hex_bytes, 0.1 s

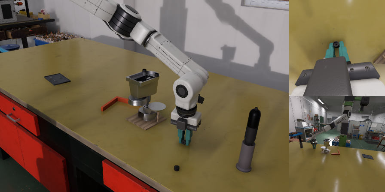R 158 570 840, 6 99 11, -87 -1 50, 16. Base. Camera 1346, 1 43 90, 100 -2 0

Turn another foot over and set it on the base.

80280B806804885802AB5800800800
